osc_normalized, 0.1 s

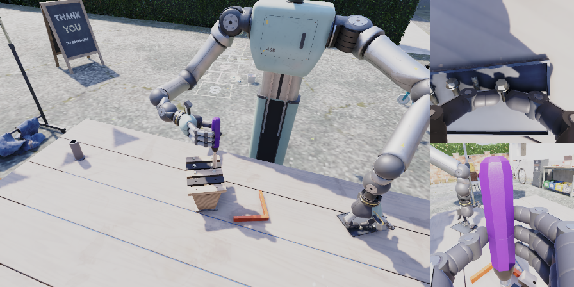R 536 -158 289, 35 94 0, 94 -34 1, 21, tips 0 -21 145, 23 18 145, 0 17 146, -23 17 146. L 510 410 9, -5 13 -99, 34 -93 -14, 5, tips 0 12 129, 23 -102 129, 0 -10 130, -23 -101 131. Base. Camera 1213 66 807, -75 -24 -61, -33 94 3

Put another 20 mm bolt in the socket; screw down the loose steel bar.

[0.000, 0.000, 0.000, 0.000, 0.000, 0.000, 0.91, 0.000, 0.000, 0.000, 0.000, 0.000, 0.000, 0.000, 0.000, 0.000, 0.000, 0.000, 0.000, 0.000, 0.000, 0.000, 0.000, 0.000, 0.000, 0.93, 0.000, 0.000, 0.000, 0.000, 0.000, 0.000, 0.000, 0.000, 0.000, 0.000, 0.000, 0.000, 0.000, 0.000, 0.000]
